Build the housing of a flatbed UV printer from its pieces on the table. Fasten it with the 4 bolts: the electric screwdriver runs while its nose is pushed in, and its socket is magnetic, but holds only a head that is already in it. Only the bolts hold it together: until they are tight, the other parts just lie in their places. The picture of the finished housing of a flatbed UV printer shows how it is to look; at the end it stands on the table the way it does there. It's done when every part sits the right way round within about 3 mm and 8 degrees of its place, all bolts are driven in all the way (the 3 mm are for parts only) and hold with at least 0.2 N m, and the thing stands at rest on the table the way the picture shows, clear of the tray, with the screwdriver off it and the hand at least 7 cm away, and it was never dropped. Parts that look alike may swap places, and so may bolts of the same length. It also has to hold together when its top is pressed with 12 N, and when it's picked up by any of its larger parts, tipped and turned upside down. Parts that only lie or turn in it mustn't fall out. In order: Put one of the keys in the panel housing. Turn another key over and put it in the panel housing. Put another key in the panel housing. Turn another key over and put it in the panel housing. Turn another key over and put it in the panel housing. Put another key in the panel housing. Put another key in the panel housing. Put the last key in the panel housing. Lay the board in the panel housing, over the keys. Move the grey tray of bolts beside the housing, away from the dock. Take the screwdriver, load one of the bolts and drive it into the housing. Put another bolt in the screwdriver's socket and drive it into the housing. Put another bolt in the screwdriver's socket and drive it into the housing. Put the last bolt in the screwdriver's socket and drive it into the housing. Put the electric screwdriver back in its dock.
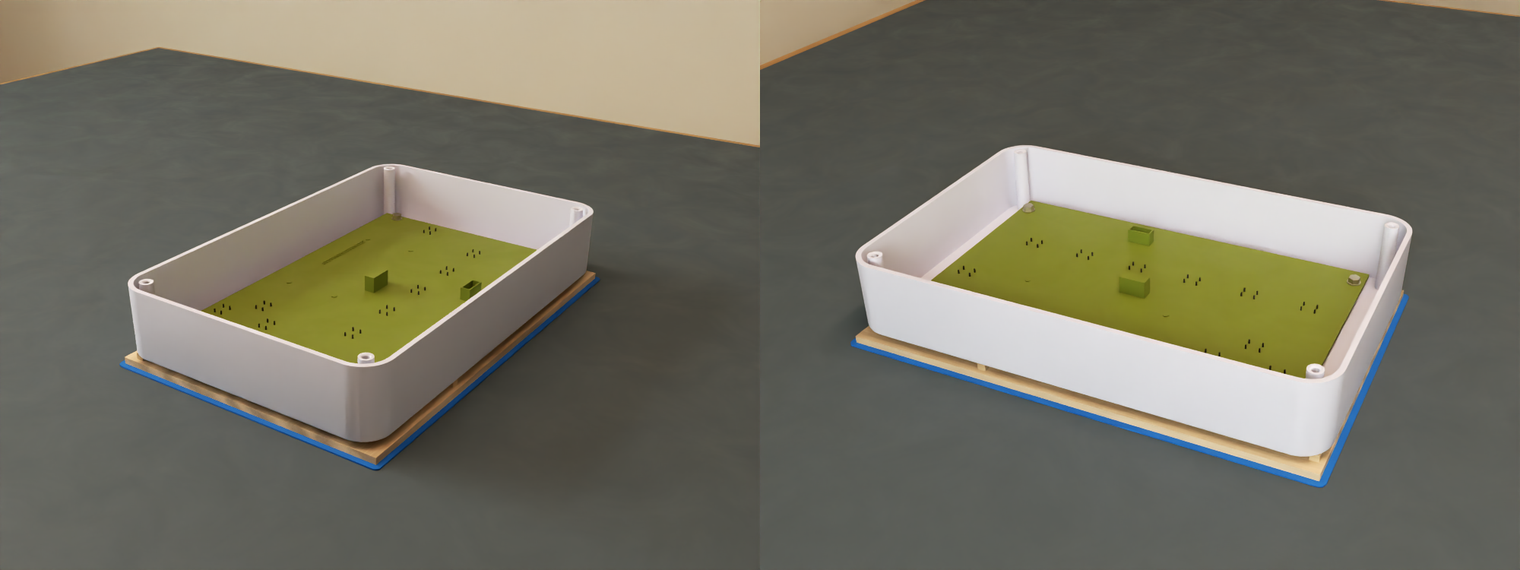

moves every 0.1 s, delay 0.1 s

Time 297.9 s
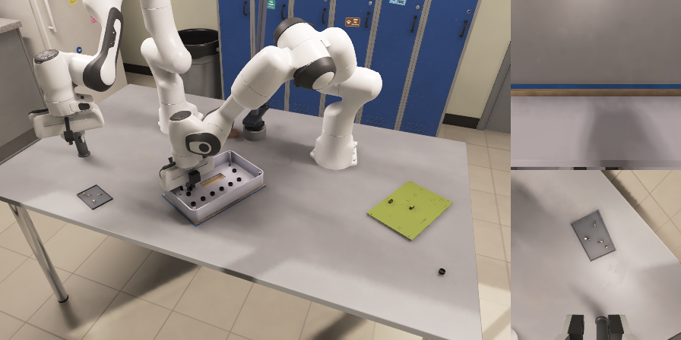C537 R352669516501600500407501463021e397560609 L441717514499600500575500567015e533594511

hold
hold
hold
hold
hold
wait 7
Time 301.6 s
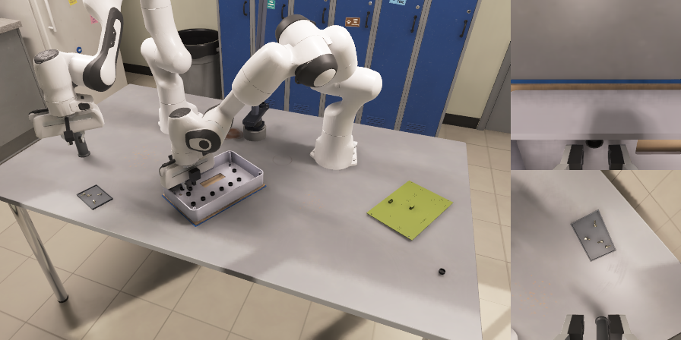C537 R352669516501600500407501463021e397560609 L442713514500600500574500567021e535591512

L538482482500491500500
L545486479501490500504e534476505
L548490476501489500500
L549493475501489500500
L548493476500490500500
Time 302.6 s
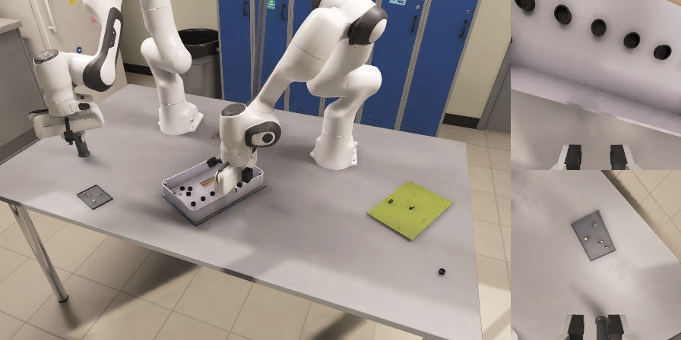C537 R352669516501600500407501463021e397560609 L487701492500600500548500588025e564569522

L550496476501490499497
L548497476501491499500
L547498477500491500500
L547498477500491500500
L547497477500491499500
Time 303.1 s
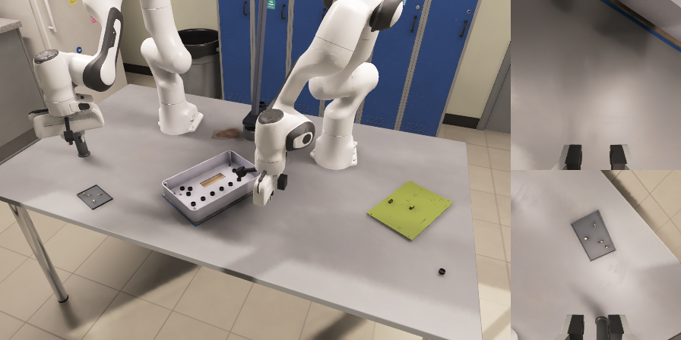C537 R352669516501600500407501463021e397560609 L512699480499600500533500594024e573564530

L548497476500491499500
L549497477500491499500
L549497477500491500505
L548497478499492500500
L549499478499491499500
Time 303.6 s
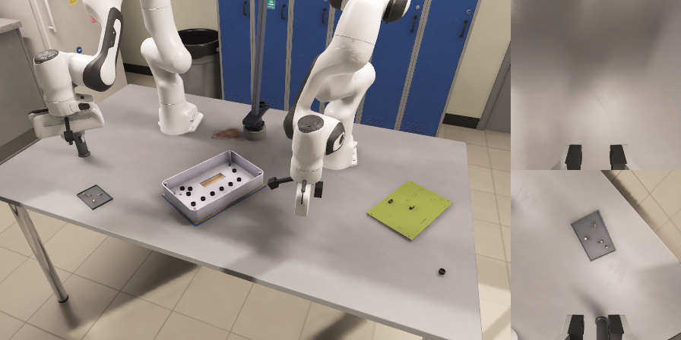C537 R352669516501600500407501463021e397560609 L538698467499600501517500598024e578562534

L548500478500491499497
L549501477500491500500e520504494
L549500477500492500500
L549499477500491499508
L549499477500491499500
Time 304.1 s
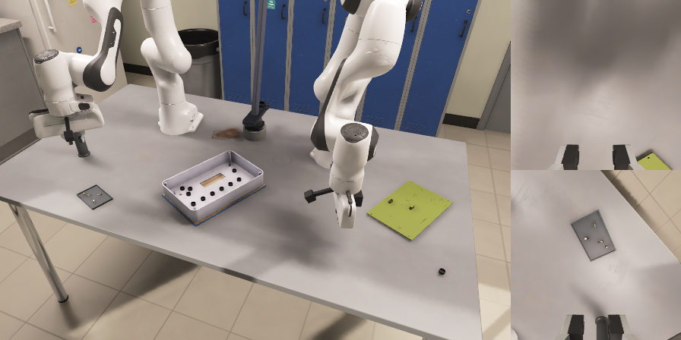C537 R352669516501600500407501463021e397560609 L564698456499600500502500600029e587564532

L549500478500491500500
L548502477499491500500
L548502476499491499500e523511491
L548502477500491499500
L548502477500491500500
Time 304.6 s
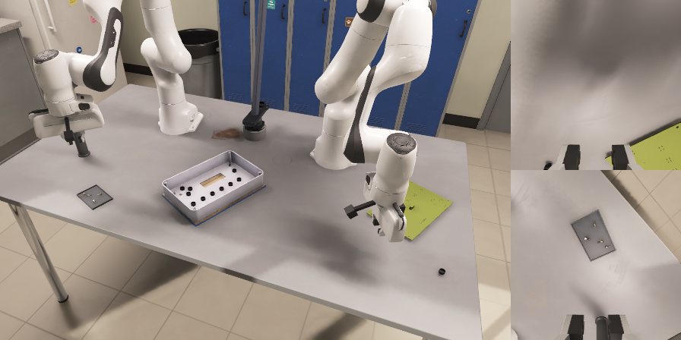C537 R352669516501600500407501463021e397560609 L589698443499600500486500599027e598568528

L548504477499491500500
L549507478499490499500
L548509478500490499500
L546511477500491500500
L541514479499492500500
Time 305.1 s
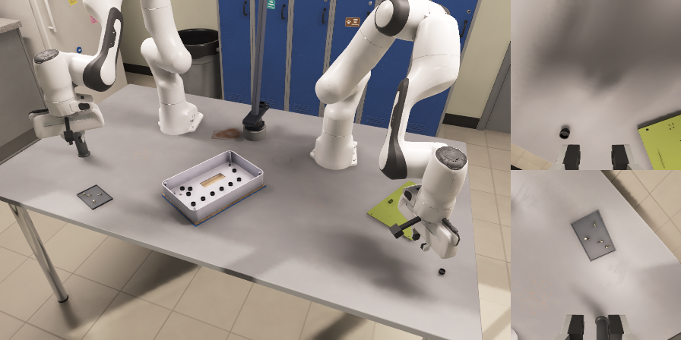C537 R352669516501600500407501463021e397560609 L615701432500600501469499595027e609576522

L534517482499493499500
L520518489
L509517495
L501510498
hold
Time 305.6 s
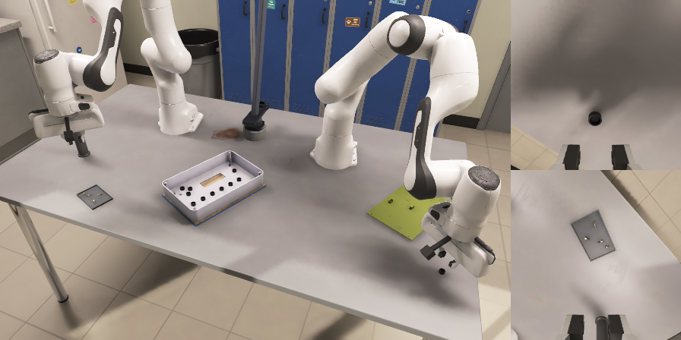C537 R352669516501600500407501463021e397560609 L630709424500600501460499592027e616586516

L500499499
hold
hold
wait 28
L500502500500500500503
L500509500
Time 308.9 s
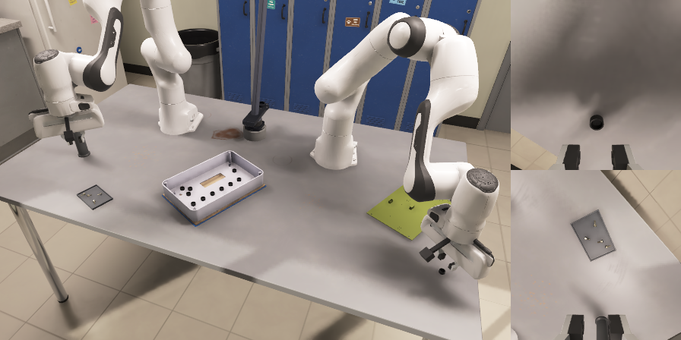C537 R352669516501600500407501463021e397560609 L630710424500600500460500592027e616587515

L499517501e507511495
L500519501500500500496
L501516500
L500510499
L500507500
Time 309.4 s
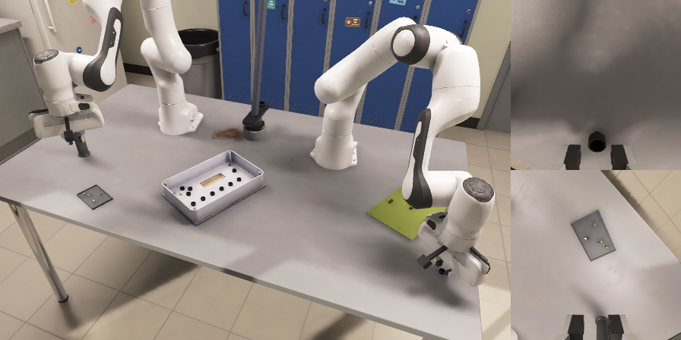C537 R352669516501600500407501463021e397560609 L630718424500600500460500592027e618591513

hold
hold
hold
L500500500500500500473
hold
hold
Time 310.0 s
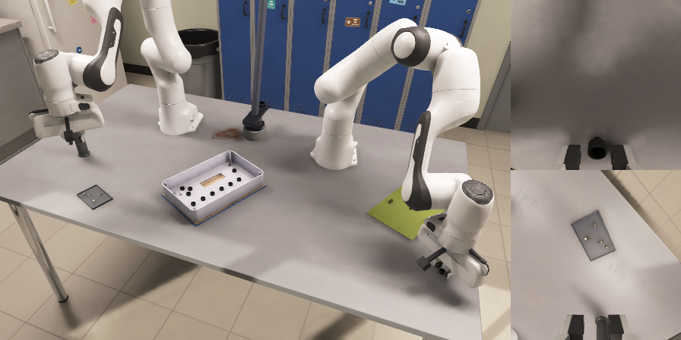C537 R352669516501600500407501463021e397560609 L630719424500600500460500592023e619592512

hold
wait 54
R500499500 L500499500
R500494500 L499493499
R500487499500500500514 L497484496
R501491498500497500500 L487479490500501500500
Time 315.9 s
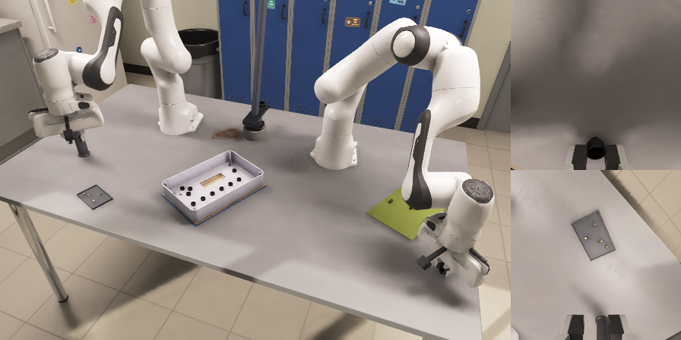C537 R352667516501600500407501463021e397559610 L630717424500600500460500592015e618592512

R502502496500494500532 L474479484500503500500
R504519494500490500500 L461480482500506501500
R505530492500488501525 L453480484500508501500
R507542491500486500500 L450483488499508501500
R507547490500486500513 L447486492499509501500
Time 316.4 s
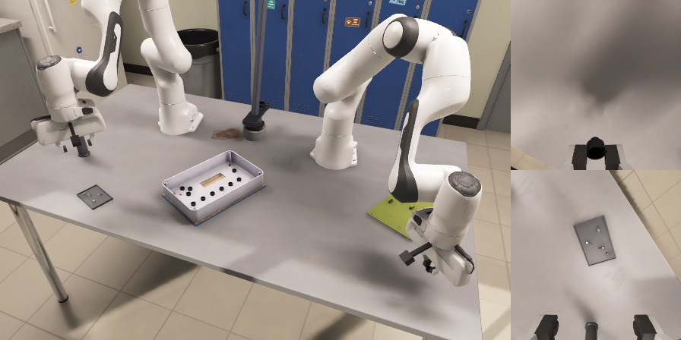C537 R354675513500600500414500449069e395561606 L612706416499600500469500595015e612587512

R507551491500486500500 L448487496499509501500
R506552491499487500500 L447488499500509501500
R505550492499488500500e474523473 L446490502500509501500
R504546493500490500500 L446491504500510501500
R502536496500494500500 L447491506499510501500
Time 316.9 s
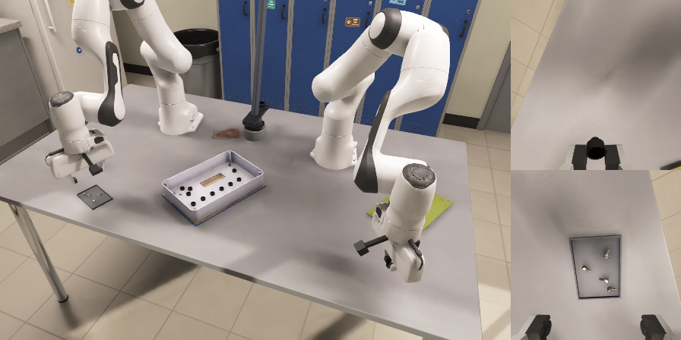C537 R357701508500600501429501430080e383570592 L584700415498600499485501599015e603582511

R502526499499497500500 L447490508499509501500e488494502
R500513500 L448490509499508501500
L448491510499509501500
L447492511499509501500
L445494513500509501500
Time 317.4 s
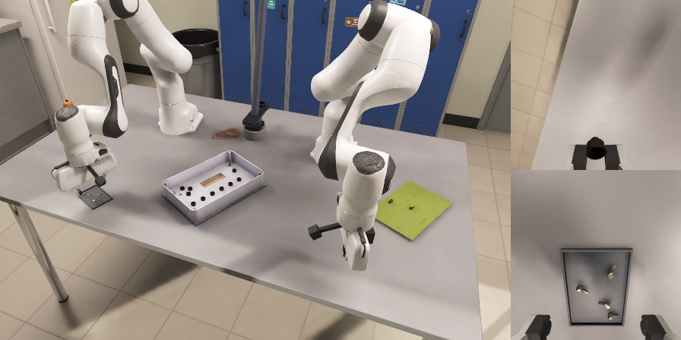C537 R358710507500600500432500427080e378577586 L556695420496600497501503600015e595579512

L446494515500509501500
L447494517499509501500
L448495518499509501500
L448495520499509501500
L450495521499508501500
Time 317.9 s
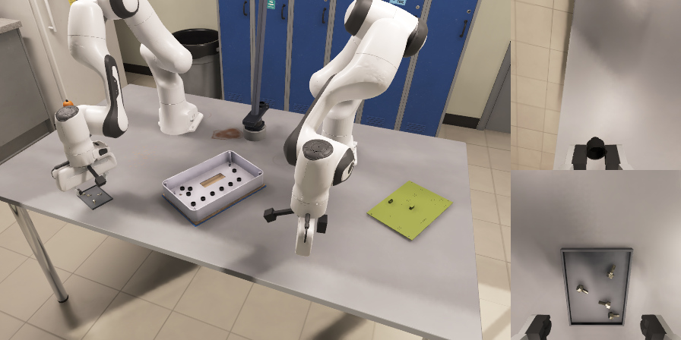C537 R358710507500600500432500427080e378577586 L528692428494600497518504598015e586577512

L451495521499508501500e487500499
L450497522499509501500
L451498523499509501500
L450497525499509500500
L451497525499509500500
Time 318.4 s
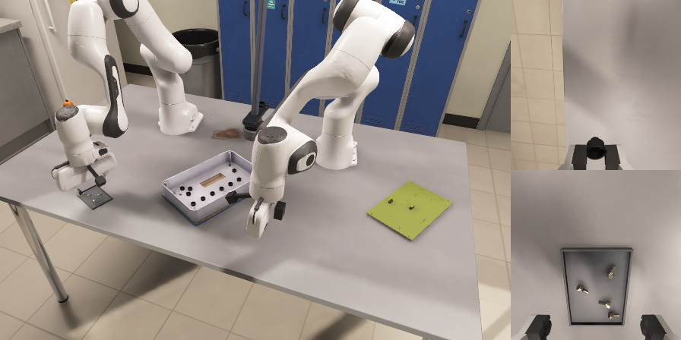C537 R358710507500600500432500427080e378577586 L502690440493600496532507594015e578576511

L450498527499509501500
L452499529499508501500
L453500530499508501500
L454501530498509501500e481506496
L455502531498509501500
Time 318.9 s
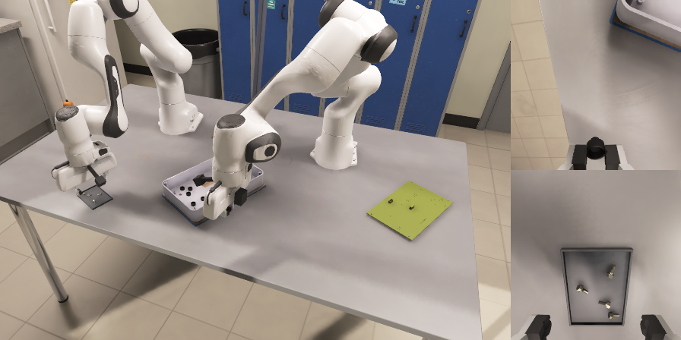C537 R358710507500600500432500427080e378577586 L476690455491599495547508588015e567578510

L455500533499509500500
L455501535499509500500
L457503537499509501500
L460506538498508501500
L462508538498508501500
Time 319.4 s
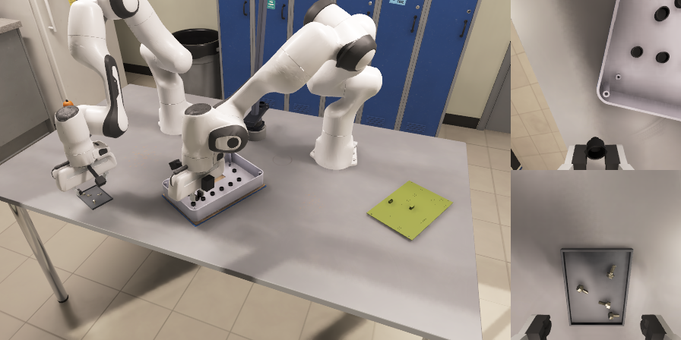C537 R358710507500600500432500427080e378577586 L453691473490599494560511579015e556581509

L465510541498509500500
L468513543499509500500e477511501
L471517545499508501500
L477523544499507501500
L485529540
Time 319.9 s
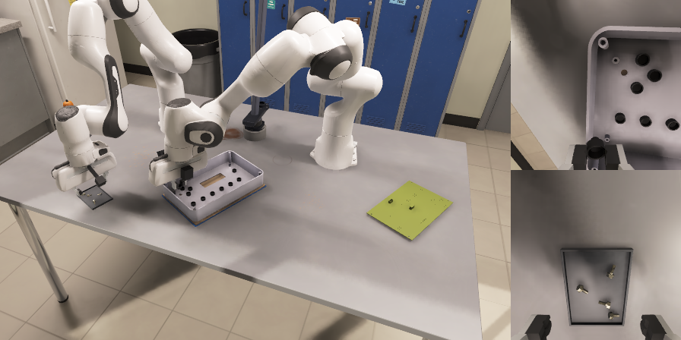C537 R358710507500600500432500427080e378577586 L436698495488599494572513569015e543587511

L493534534499502500500
L498531523
L500524512
L501513503
hold
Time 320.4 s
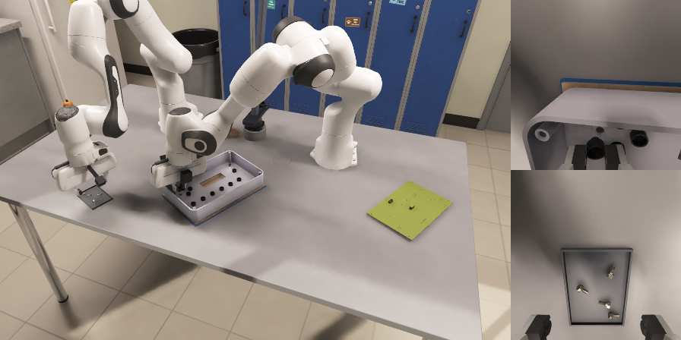C537 R358710507500600500432500427080e378577586 L433713508488599493574514566015e533593512

hold
hold
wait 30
L500502500502500498500
L501504499504500495500
L501505499504500495500
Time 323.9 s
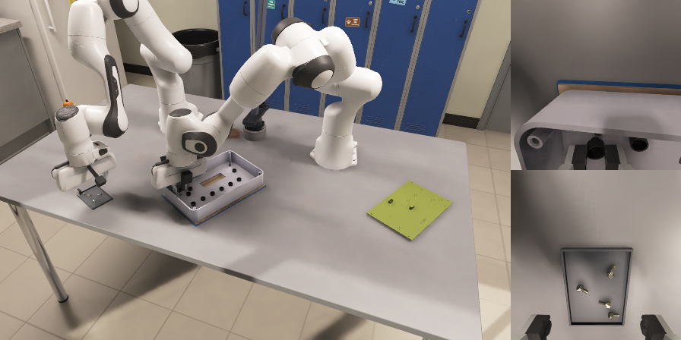C537 R358710507500600500432500427080e378577586 L433713508489599494574512566015e532594511

L501505499
L500504500
L500503500
L500502500
L501502499
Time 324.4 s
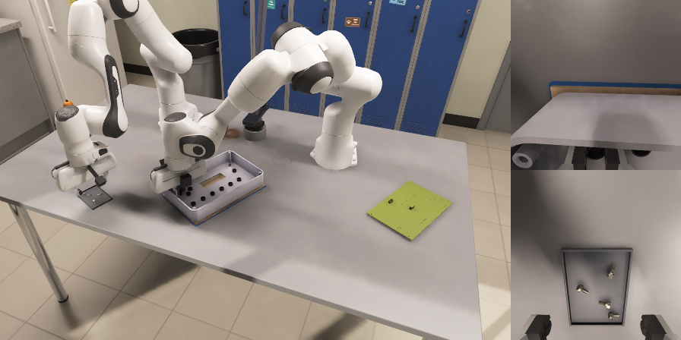C537 R358710507500600500432500427080e378577586 L433715508493600497574507567015e532597510

L501502500
L502502500
L502502501
L502502501
L502502501
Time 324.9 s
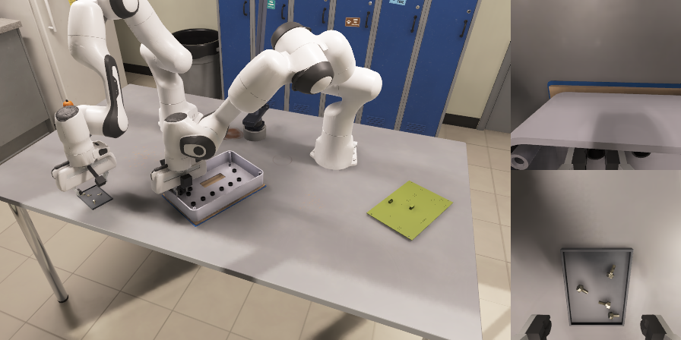C537 R358710507500600500432500427080e378577586 L434716507493600497574507567015e532597510

hold
hold
L501502500501500499500
L501503500502500497500
L500503499503500495500
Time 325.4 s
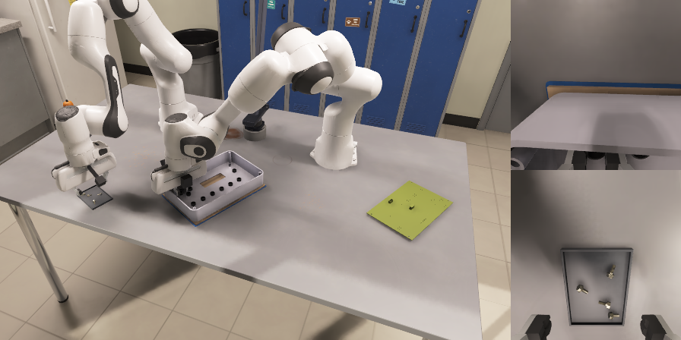C537 R358710507500600500432500427080e378577586 L434716508494600498574506567015e532597510

L500502499503500494500
L500502499503500494500
L500502499503500495500
L500502499503500495500
hold
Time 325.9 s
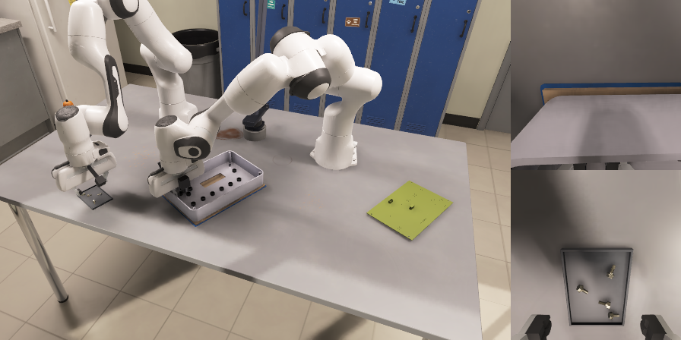C537 R358710507500600500432500427080e378577586 L434717507503600503574496567015e530600509

L500503500501500498500
hold
hold
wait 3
L500503500501500499514
L500503500501500499506
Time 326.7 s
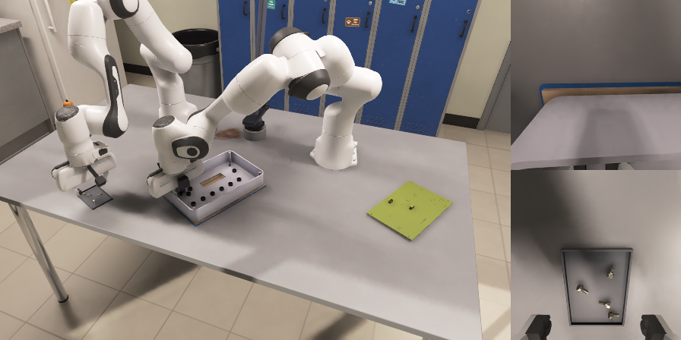C537 R358710507500600500432500427080e378577586 L433717507505600504574494567015e530600509

hold
hold
hold
hold
L501502500
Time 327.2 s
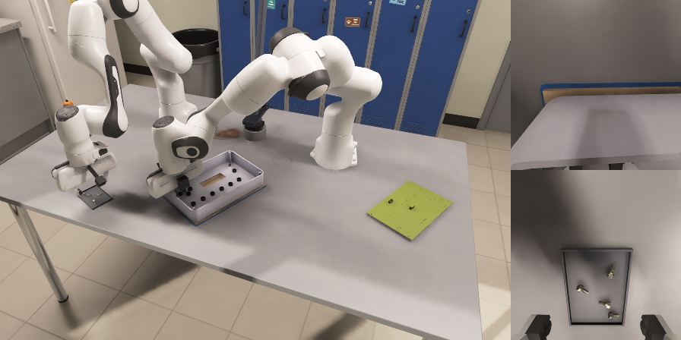C537 R358710507500600500432500427080e378577586 L433717507505600504574494567021e530601509

L501499500
L501496500
L500494501
L500493501
hold
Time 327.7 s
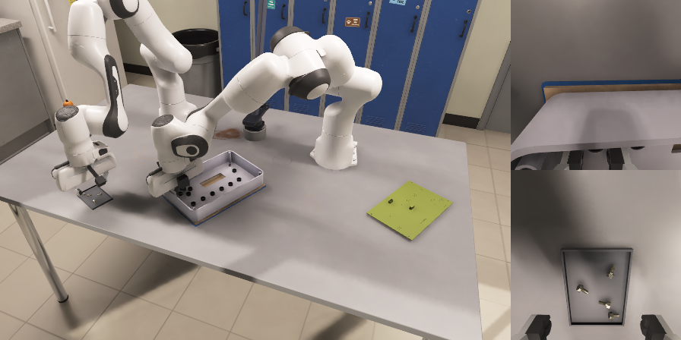C537 R358710507500600500432500427080e378577586 L433715507505600505574493567021e530600509

hold
L500500500500500500479
hold
hold
hold
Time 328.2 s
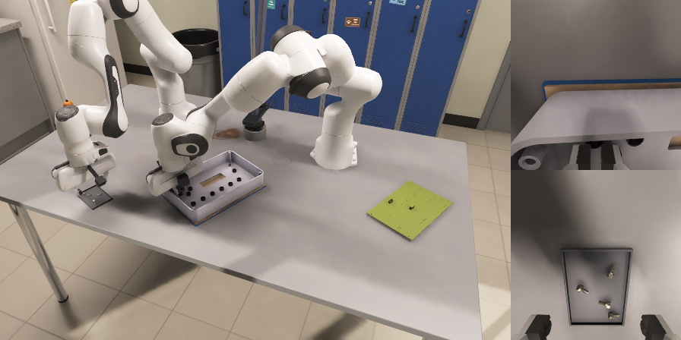C537 R358710507500600500432500427080e378577586 L434714508505600505574493567002e531599509

hold
L499501500e501503497
L499502499
L501503499
L502503500
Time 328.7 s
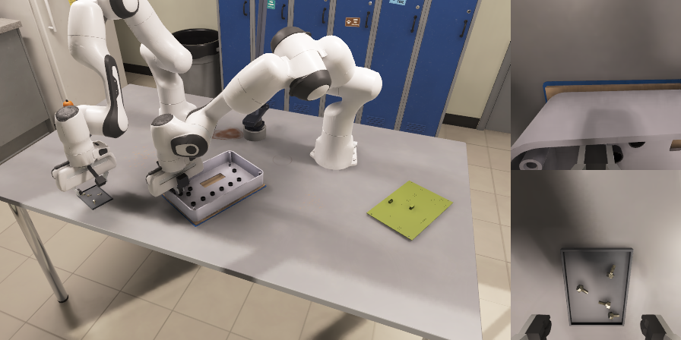C537 R358710507500600500432500427080e378577586 L433715507505600505574493567000e531600508

hold
L500502501
L499501501
L498502501
L498501499
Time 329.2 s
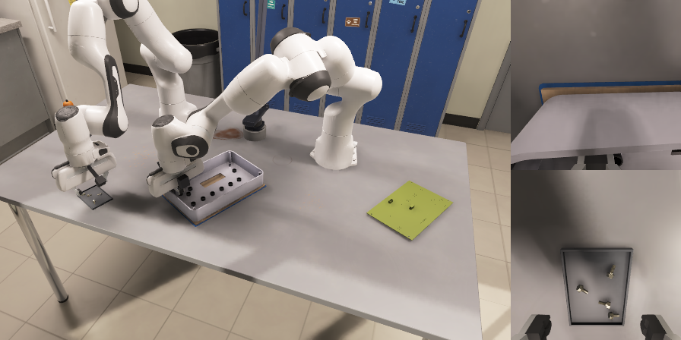C537 R358710507500600500432500427080e378577586 L434716508505600505574493567000e531601508

L500502498
L501502499
L502503500
hold
L502503501
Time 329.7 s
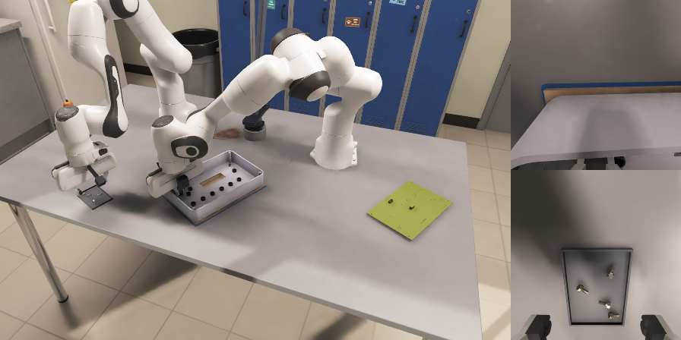C537 R358710507500600500432500427080e378577586 L433716507505600504574493567000e530601508

hold
L501503501
L501503500
hold
hold
L502503500
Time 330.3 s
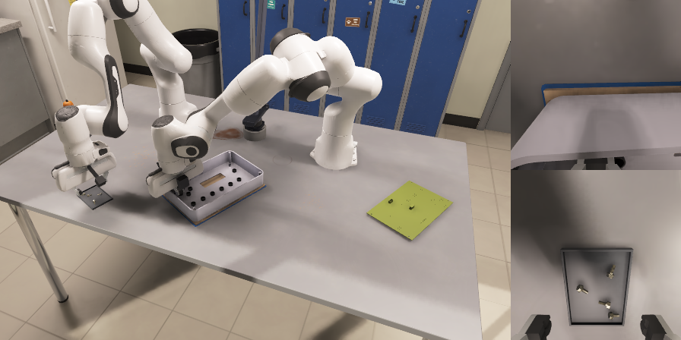C537 R358710507500600500432500427080e378577586 L433716507505600504574493567000e530601508

hold
hold
hold
hold
hold
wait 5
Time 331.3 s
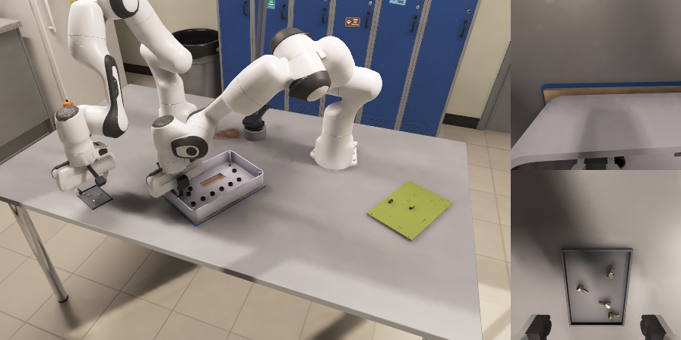C537 R358710507500600500432500427080e378577586 L433716507505600504574493567000e530601508

hold
hold
hold
hold
hold
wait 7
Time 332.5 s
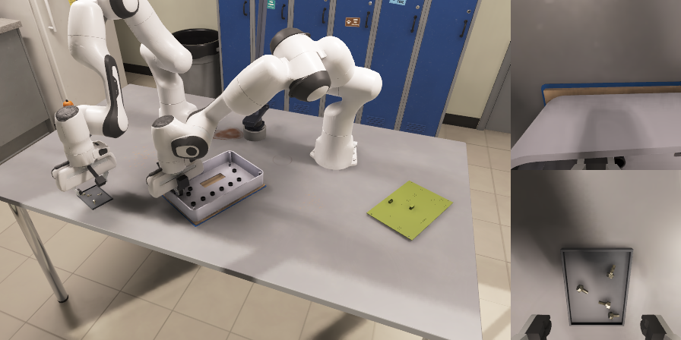C537 R358710507500600500432500427080e378577586 L433716507505600504574493567000e530601508

hold
hold
hold
hold
hold
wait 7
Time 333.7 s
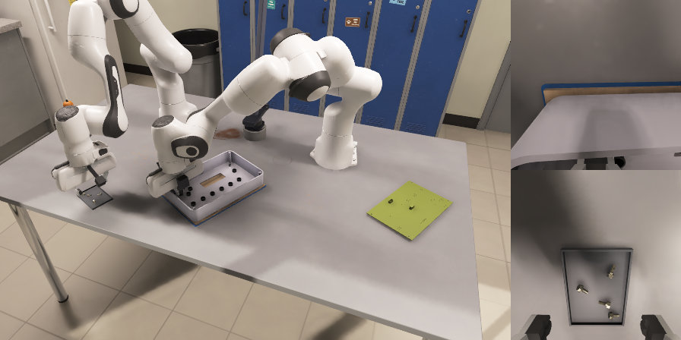C537 R358710507500600500432500427080e378577586 L433716507505600504574493567000e530601508

hold
hold
hold
hold
hold
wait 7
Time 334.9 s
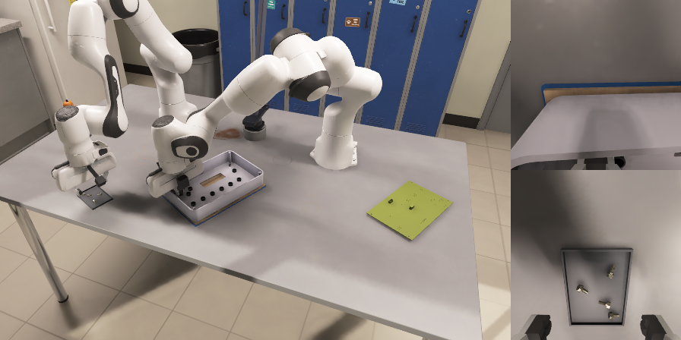C537 R358710507500600500432500427080e378577586 L433716507505600504574493567000e530601508

hold
hold
hold
hold
hold
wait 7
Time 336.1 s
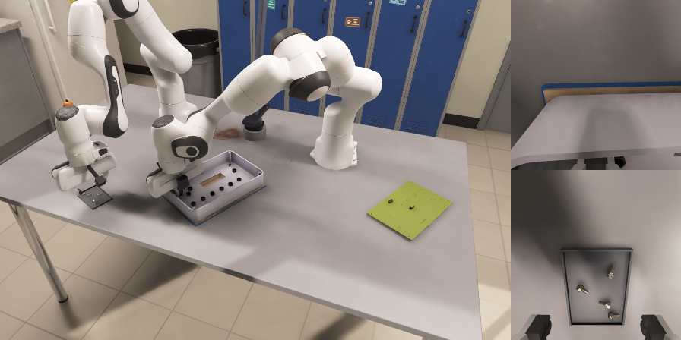C537 R358710507500600500432500427080e378577586 L433716507505600504574493567000e530601508

hold
hold
hold
hold
hold
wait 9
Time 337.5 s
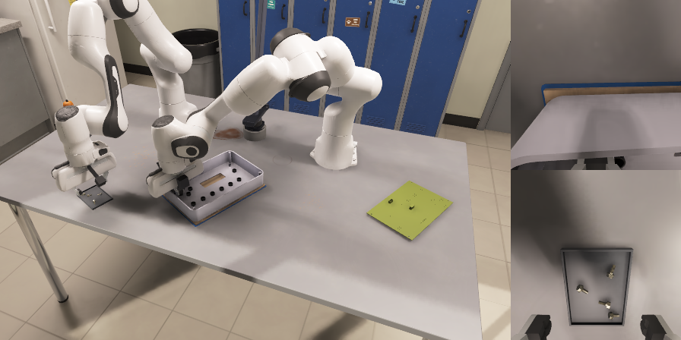C537 R358710507500600500432500427080e378577586 L433716507505600504574493567000e530601508

hold
hold
hold
hold
hold
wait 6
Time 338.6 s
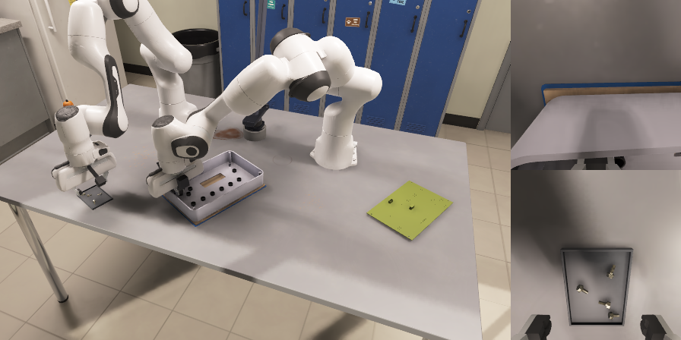C537 R358710507500600500432500427080e378577586 L433716507505600504574493567000e530601508

hold
hold
hold
hold
hold
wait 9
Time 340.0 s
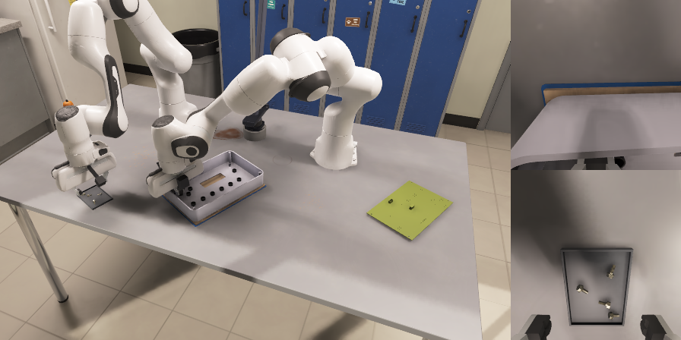C537 R358710507500600500432500427080e378577586 L433716507505600504574493567000e530601508

hold
hold
hold
hold
hold
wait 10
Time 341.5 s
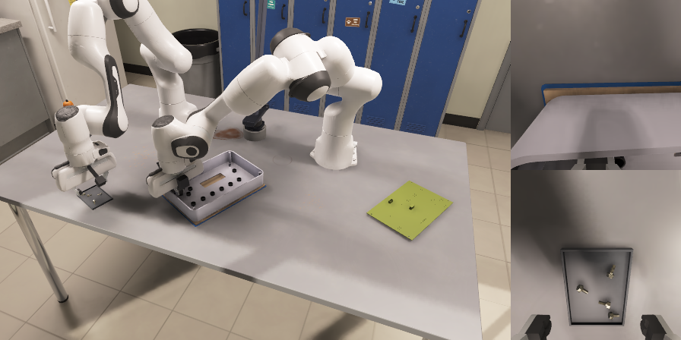C537 R358710507500600500432500427080e378577586 L433716507505600504574493567000e530601508

hold
hold
hold
hold
hold
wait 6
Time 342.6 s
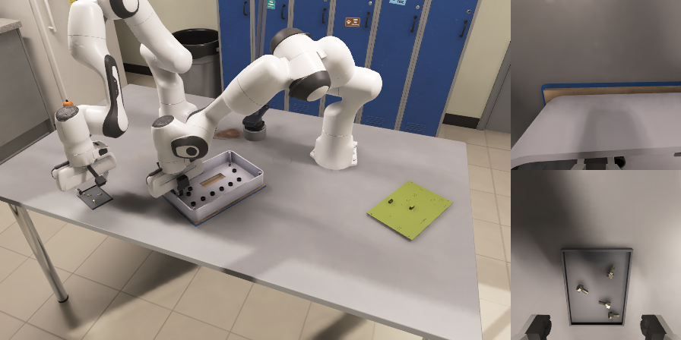C537 R358710507500600500432500427080e378577586 L433716507505600504574493567000e530601508

hold
hold
hold
hold
hold
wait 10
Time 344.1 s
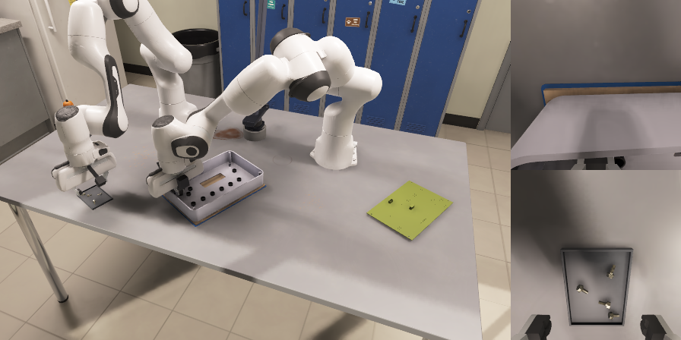C537 R358710507500600500432500427080e378577586 L433716507505600504574493567000e530601508

hold
hold
L502500500
L501491497
L504482492500499499514
L514477483500496500506
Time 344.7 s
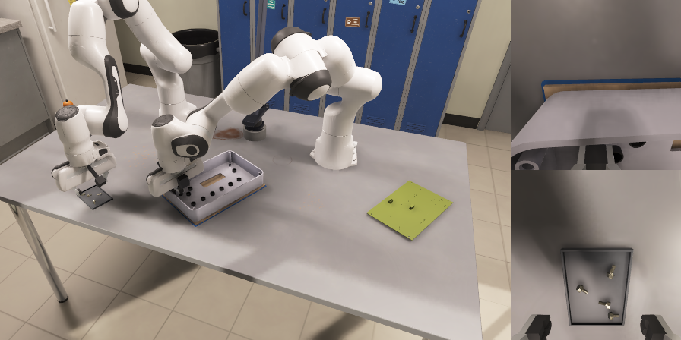C537 R358710507500600500432500427080e378577586 L434714507505600505574493567000e531600508

L527479478499492500507
L539483476499488500500
L546486479499487500494
L551489480500486500500
L552490483500487500503e534474507
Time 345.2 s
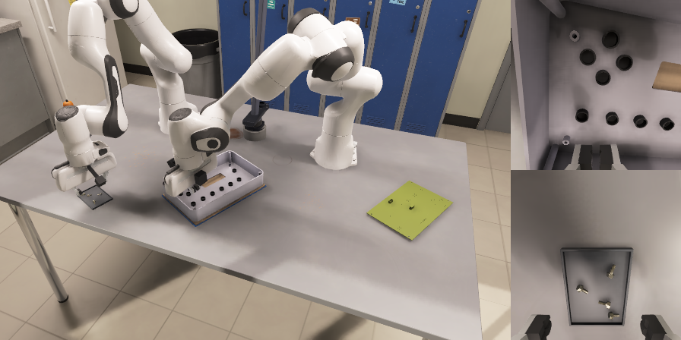C537 R358710507500600500432500427080e378577586 L452704496504600503561495579006e544587509

L553492484500487499500
R500500500 L553494485500487499500
L552495487500487499500
L553496488500488499504
L553497489499488500500
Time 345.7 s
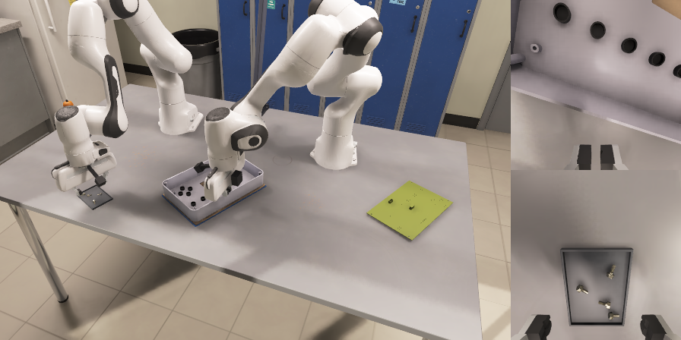C537 R358710507500600500432500427080e378577586 L479701488504600503541496591012e559574516

L554497489499488500500
L554495491500488500500
L554494492500488499500
L555495492500488499500
L555496493500488500504
